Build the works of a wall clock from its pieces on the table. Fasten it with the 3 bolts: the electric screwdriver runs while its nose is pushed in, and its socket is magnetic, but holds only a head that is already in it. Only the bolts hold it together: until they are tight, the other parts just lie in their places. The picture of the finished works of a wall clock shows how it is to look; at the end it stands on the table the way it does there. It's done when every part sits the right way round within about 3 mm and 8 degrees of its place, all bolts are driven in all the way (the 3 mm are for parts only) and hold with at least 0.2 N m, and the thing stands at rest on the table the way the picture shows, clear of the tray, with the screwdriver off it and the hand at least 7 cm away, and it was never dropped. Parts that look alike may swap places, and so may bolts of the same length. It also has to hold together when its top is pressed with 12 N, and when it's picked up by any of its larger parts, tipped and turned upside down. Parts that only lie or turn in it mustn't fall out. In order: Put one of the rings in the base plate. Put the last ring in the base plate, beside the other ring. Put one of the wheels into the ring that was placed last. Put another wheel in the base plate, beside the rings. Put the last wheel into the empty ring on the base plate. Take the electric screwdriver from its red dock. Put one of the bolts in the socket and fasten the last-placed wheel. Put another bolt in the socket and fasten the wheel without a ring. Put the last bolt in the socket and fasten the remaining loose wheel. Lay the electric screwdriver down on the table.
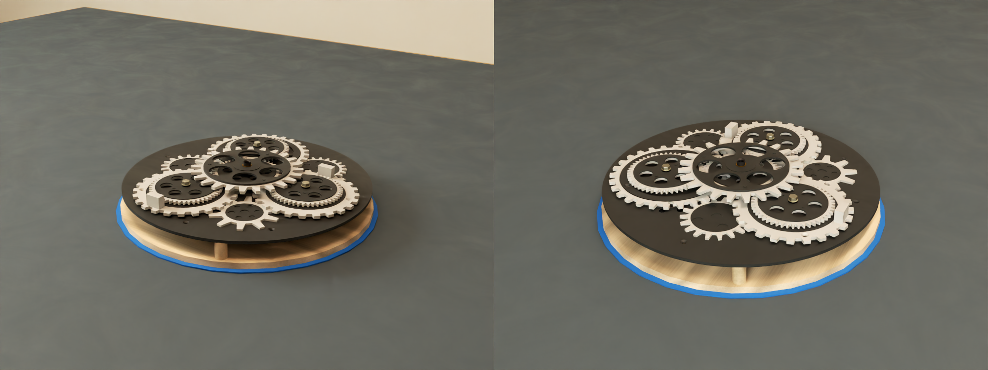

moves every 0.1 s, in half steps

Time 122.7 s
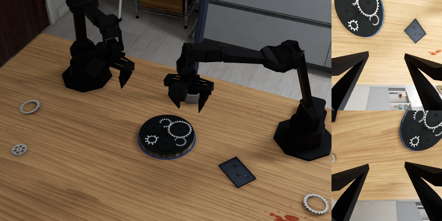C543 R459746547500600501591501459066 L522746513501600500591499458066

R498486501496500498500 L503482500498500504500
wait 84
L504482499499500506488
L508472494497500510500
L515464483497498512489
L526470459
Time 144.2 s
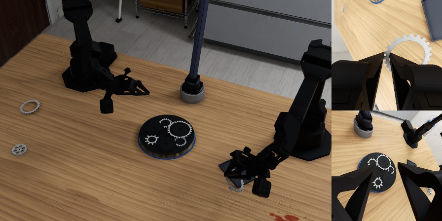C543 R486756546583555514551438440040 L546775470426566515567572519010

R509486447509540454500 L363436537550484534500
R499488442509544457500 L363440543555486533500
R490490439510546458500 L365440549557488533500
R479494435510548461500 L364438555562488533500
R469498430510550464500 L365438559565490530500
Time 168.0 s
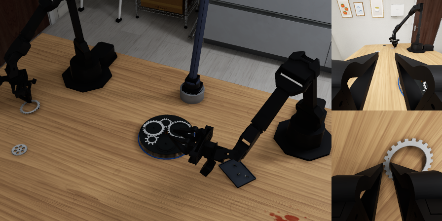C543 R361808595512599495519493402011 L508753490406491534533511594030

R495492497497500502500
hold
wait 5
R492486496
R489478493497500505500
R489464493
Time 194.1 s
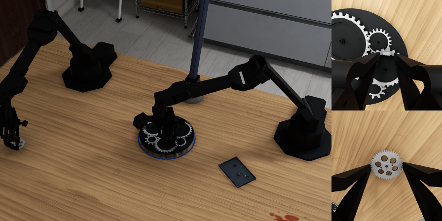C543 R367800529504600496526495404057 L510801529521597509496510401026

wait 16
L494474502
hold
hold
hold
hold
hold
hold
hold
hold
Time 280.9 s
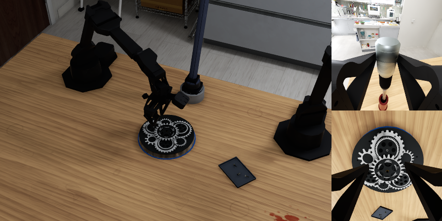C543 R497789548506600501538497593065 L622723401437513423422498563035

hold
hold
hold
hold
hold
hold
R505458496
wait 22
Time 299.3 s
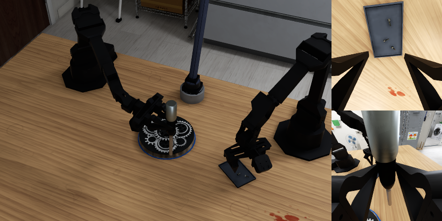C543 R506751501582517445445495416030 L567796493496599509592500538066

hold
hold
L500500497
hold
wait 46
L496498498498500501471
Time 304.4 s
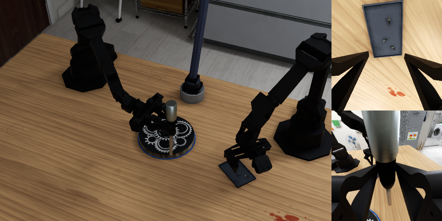C543 R506751501582517445445495416030 L567796493496599509592500538066

L493492503498494504500
L486490514498484507463
L477496539502468509500
L473504560506456511500
L476512566506454511500
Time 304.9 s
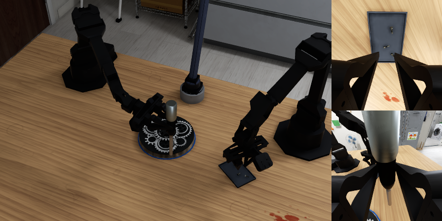C543 R506751501582517445445495416030 L565798498494599511586500551024

L479516560506458508500
L487518541505472503500
L493516526504484502500
L497512512
hold
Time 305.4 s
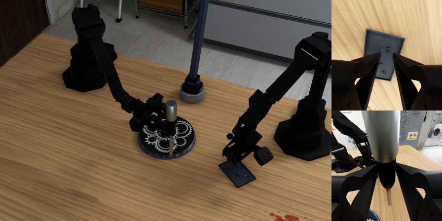C543 R506751501582517445445495416030 L563802506490599513574499567023

hold
hold
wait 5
L498502501500498500492
L497506500
L499512498
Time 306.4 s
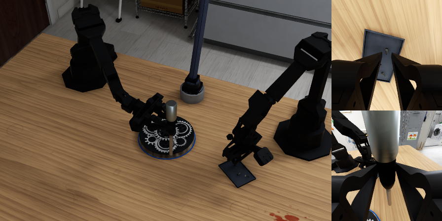C543 R506751501582517445445495416030 L563803506490599514574498567015

L500520497
L502524499
L502522499
L502518499
L500516497
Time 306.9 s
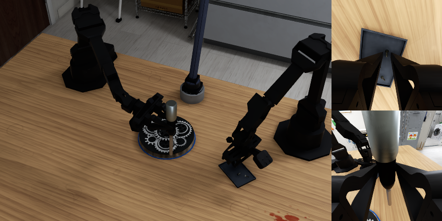C543 R506751501582517445445495416030 L563806506490599514574498568015

L500514497
hold
L502508499500500500500
L502500499
L502496499500500500485
hold
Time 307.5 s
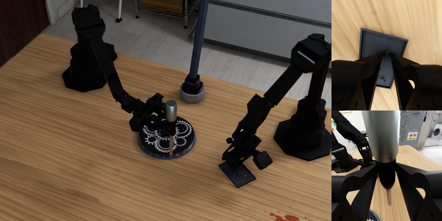C543 R506751501582517445445495416030 L563807506490599514574498568014

hold
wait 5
L498496497
L494498492
L490490490
L487466490
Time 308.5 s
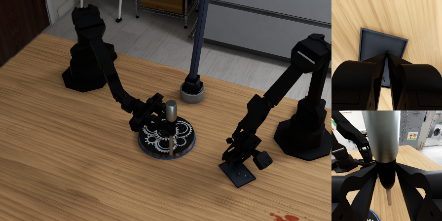C543 R506751501582517445445495416030 L563807506490599514574498568002

L487446493
L488434494
L486434496
L488448494
hold
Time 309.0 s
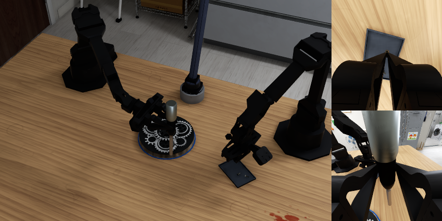C543 R506751501582517445445495416030 L563800506493598516573495568002

hold
hold
hold
hold
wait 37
R500452503 L492478493495504507500
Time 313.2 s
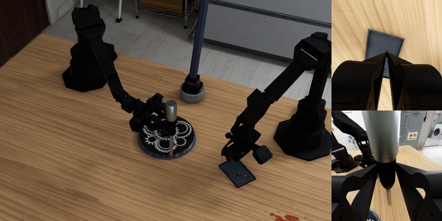C543 R506751501582517445445495416030 L562800506492599515574495568002

R502436503492500493500 L495480494490510510500
R505408503491498492500 L498484491486520508500
R511360507487496490500 L503492490483536504500
R515318509483496488500 L507498489480552498500
R515288516 L509498485478566492500
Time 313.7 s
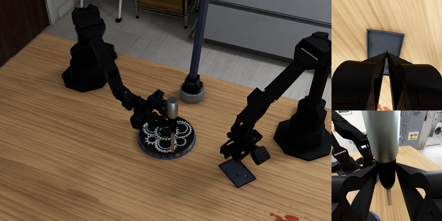C543 R508745500583516447446498416030 L563800505494599510584499555002

R512274521481498489500 L511496481476574489500
R506276523481500489500 L510492477476578486500
R500294526480502491500 L504488473476580483500
R494320525480504491500 L502486470476582483500
R491344527 L499484467477582480500
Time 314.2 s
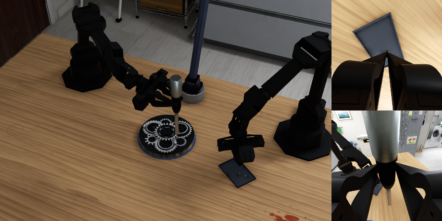C543 R510722500583514446446498416030 L566799501505600495600495505002

R488366527 L497480467477580480500
R487382528 L493476465477578477500
R488394530 L488472463476578476500
R488400530485500491500 L487468462477578475500
L484466461476578473500
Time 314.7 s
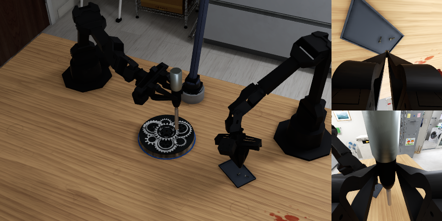C543 R510717499582514445445497417030 L566796495513596475586477454002

L480464462476578470500
L477460465475576469500
L474456464474576467500
L470454465474574464500
L466454463474572464500
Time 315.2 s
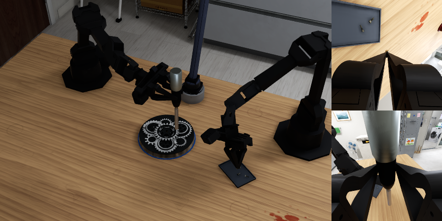C543 R510717499582514445445497417030 L563790488515587453544452424002

L461456467473570463500
L458458470472570461500
L452464472470570460500
L448466473469570458500
L444468478469568458500
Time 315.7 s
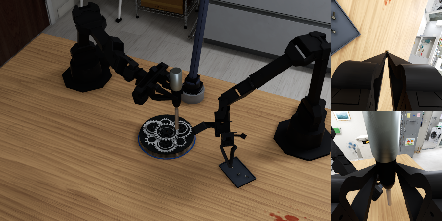C543 R510717500582514445445497417030 L556784483510574433490434426002

L441468483468568457500
L437466489466566458500
L433464492465566456500
L429462498465564456500
L427460505464562455500
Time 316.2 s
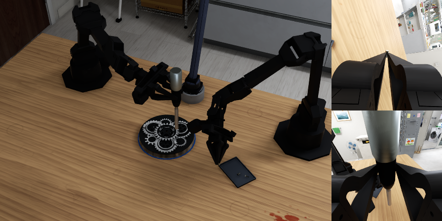C543 R510717500582514445445497417030 L546779480497556417440432457002

L423460510462562456500
L423460516461562454500
L422460521458560454500
L422462527458558454500
L419464534455558454500
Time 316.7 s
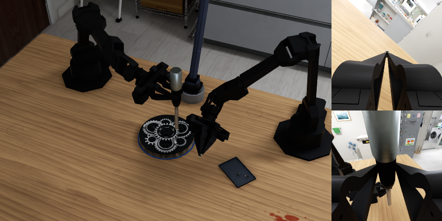C543 R510717500582513445445497417030 L533773483477538411412453503002

L417466541454556455500
L418466548452554456500
L420462551454550462500
L432452549461544470500
L445444544468534479500
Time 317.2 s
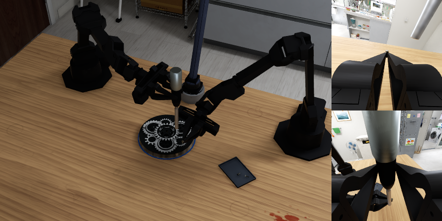C543 R510717500582513445445497417030 L521769490457523413410486541002

L464438532478522492500
L478434520488514502500
L489440512
L492442506
hold
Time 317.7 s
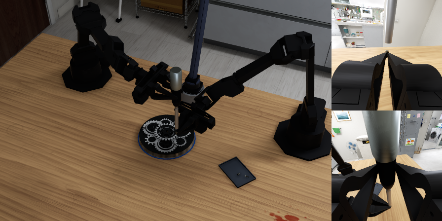C543 R510716500582513445445497417030 L516764495448519417415500553002

hold
hold
hold
hold
hold
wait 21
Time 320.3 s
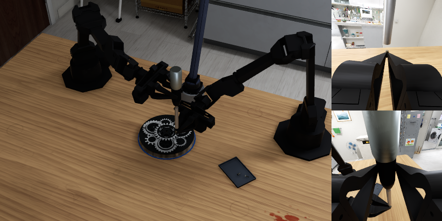C543 R510716500583513445445497417030 L515763495448518417415500553002

hold
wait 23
L500460500497500510500
L503458500494498512500
L504454499492498512500
L506452501490498513500
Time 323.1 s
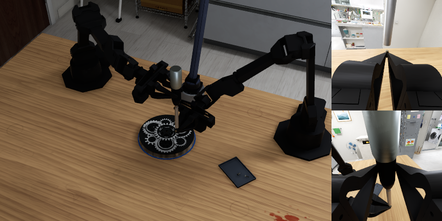C543 R510716500583513445445497417030 L515762495448517416415499553002

L506454501492498512500
L506456501493498511500
L506458501493498511500
L503458500
R490420526 L501460502493500511500
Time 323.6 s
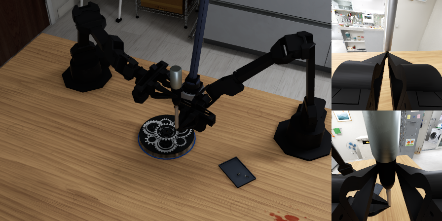C543 R510715500583513445445497417030 L516760495449512415414499551002

R490428523489500493500 L501462502
R492442519491500495500
R496464514495500497500 L501462502495500509500
R497482510497500500500 L501458502
R501498507501498502500 L502452499493500511500
R502516503502498503500 L503444498492500512500
R503536498507498505500 L503430498490500516500
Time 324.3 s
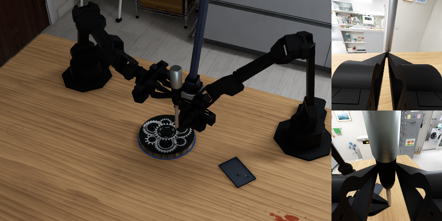C543 R510715500583513445445496416030 L516759495449511415414499551002

R502548493508498507500 L503422498489500519500
R503544495 L503426498491500517500
R502526496504498505500 L502436499494500515500
R500486503497500500500 L500456500496502511500
R498456507492502496500 L497470500499502508500
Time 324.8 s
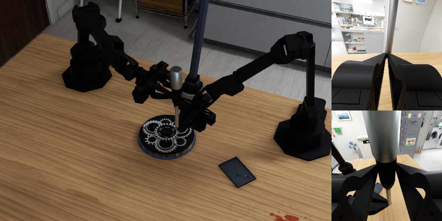C543 R511716500583514446446497416030 L516759495449510414414500551002

R496452508 L497472500
R496454508 L499472498
L499472498498500507500
R496458508493500495500
hold
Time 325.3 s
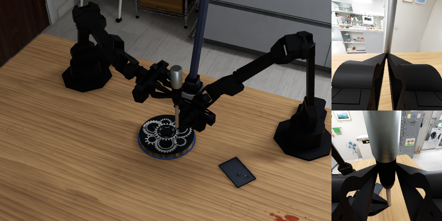C543 R511715500583514445445496416029 L516759495449510415414499552001

hold
R496458508
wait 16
R495452509492500493500 L502472499499500506500
R493442513 L500472500499502506500
R491434515489500493500 L499478498504502505500
R488426517488502492500 L499486498508504504500
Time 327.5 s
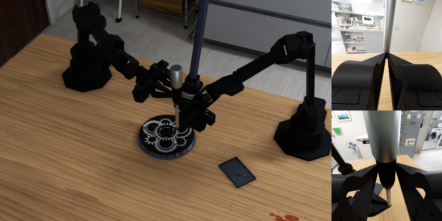C543 R511715500583513445445496416029 L516759495448511415415500552002

R488422520 L498490497510504503500
R486420521487502490500 L499488498510502503500
R485418522 L500482497
hold
hold
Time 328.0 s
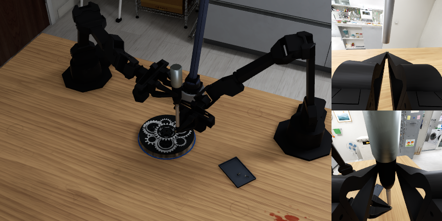C543 R511714500583512445445496417029 L515762495448517417415499553002

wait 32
L502470499
L504470499
L508468501
L514462502499500506500
L518456503
L517452505498500507500
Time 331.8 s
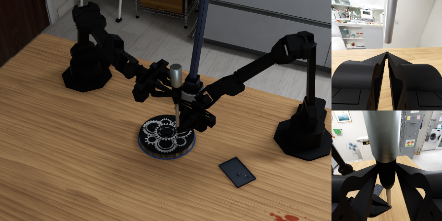C543 R511714500583512445445496417029 L516762495448517416415500553002

L512454506
hold
hold
hold
hold
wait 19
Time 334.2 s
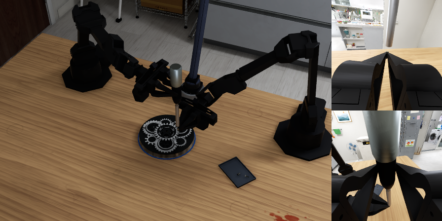C543 R511714500583512445445496417029 L517760496448517417415500553002

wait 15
L504462499496502511500
L502458499494502512500
L502456499
L503456498493500511500
L503454498493500511500
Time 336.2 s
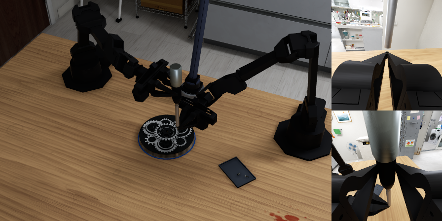C543 R510714500583512445445496417029 L517759496447515417416500554002

L504454499492500512500
L504454499
R486428521 L504456499
R488442517491500495500 L504458499496500511500
R490460513495500497500 L503456498
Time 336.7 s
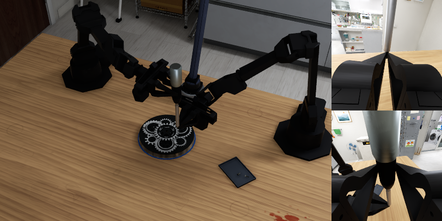C543 R511714500583512445445496417029 L517758495446512416416500554002

R492478509497500500500 L503452498494498512500
R495496504500500500500 L502448496494498512500
R498516501502498503500 L502438496492498516500
R500536497505498506500 L502426496491498517500
R502548493508498507500 L502418496491498520500
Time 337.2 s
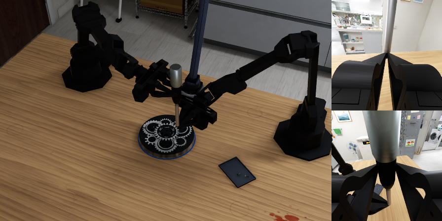C543 R511714500583512445445496416029 L517757496446511416416500554002

R504556492509498508500 L502414493
R501540494507500505500 L501424494492498519500
R500512500501500502500 L502436496495500517500
R498486504497500500500 L500450497497500512500
R498464507495500497500 L500460497499502511500
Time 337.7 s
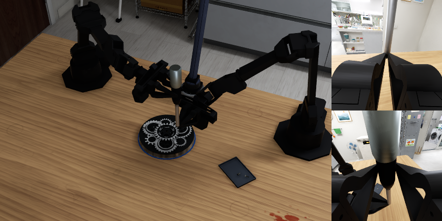C543 R510715500583513445445497416029 L517757496447511416415500553002

R497458510 L500464497
R497458510495500497500 L502462499497502510500
hold
hold
hold
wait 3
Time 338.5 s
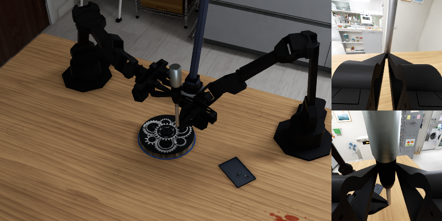C543 R510714500583513445445497416029 L516757495446511416416500554002

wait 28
L502464499497500510515
L502464499497500510513
hold
hold
hold
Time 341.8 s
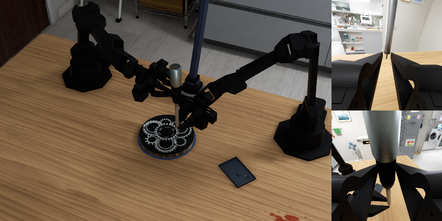C543 R510714500583513445445496416029 L516757495446511416416500554015

L503466500499500508500
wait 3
R497464510493500495500 L507464502
R497462510 L511462507
R497456512 L518464516
R497448515493500495500 L528470529499498508507
R495436519492500493500 L541482532500496503500
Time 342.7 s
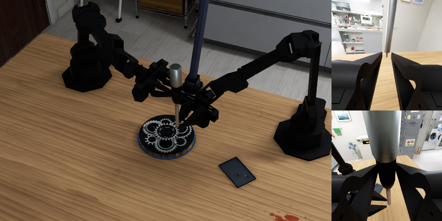C543 R510714500583513445445496416029 L518756498447511416416500554021

R493420523489500493500 L550494527500492497500
R491418527489498493500 L562512507506486485500
R488426533 L572530481510478474500
R482446545490492497500 L586544457518472462500
R479472560491488502500 L598552440525466454500
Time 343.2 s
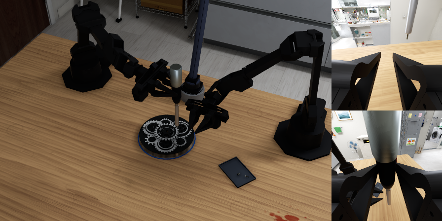C543 R510716502584515447447496415029 L531766496461525412411515544022

R472494581493482503500 L608556434533466448500
R467510600494478502500 L613560440540468448500
R463522611494478499500 L616562453547472450500
R461526615493478498500 L614564470555476454500
R457526616493480495500 L609564489563482457500
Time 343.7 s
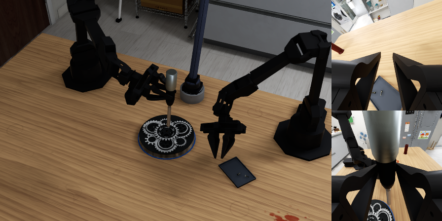C543 R506733518589522460461494408030 L552782487496560420416541535022

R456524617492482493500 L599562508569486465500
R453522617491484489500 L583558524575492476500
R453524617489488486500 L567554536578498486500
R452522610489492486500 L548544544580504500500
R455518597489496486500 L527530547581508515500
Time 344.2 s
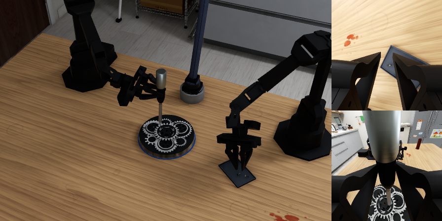C543 R498748538593520469470494405030 L568796492512591461424534555022

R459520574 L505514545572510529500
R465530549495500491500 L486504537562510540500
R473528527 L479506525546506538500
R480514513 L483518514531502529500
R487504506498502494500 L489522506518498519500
